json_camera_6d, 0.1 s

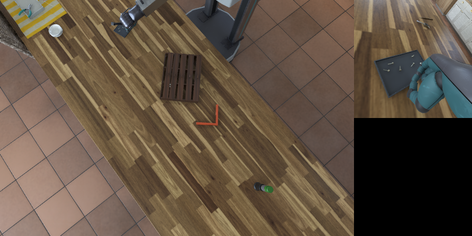R -327 -592 1565, -13 36 92, 1 -93 37, 0, tips 17 43 103, 20 54 102, 7 33 76, -8 29 69, -17 31 61. Base. Camera 1434, -2 -21 -98
{"arm": {"position": [-0.327, -0.592, 1.565], "rotation": [-0.992, -0.057, -0.114, 0.011, -0.930, 0.368], "gripper": 0.000, "thumb": [0.017, 0.043, 0.103], "index": [0.020, 0.054, 0.102], "middle": [0.007, 0.033, 0.076], "ring": [-0.008, 0.029, 0.069], "little": [-0.017, 0.031, 0.061]}, "base": [0.000, 0.000, 0.000]}

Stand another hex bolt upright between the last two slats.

{"arm": {"position": [-0.299, -0.554, 1.548], "rotation": [-0.988, 0.084, -0.128, -0.127, -0.917, 0.377], "gripper": 0.000, "thumb": [0.018, 0.044, 0.102], "index": [0.019, 0.054, 0.102], "middle": [0.007, 0.034, 0.076], "ring": [-0.008, 0.029, 0.068], "little": [-0.016, 0.031, 0.062]}, "base": [0.000, 0.000, 0.000]}
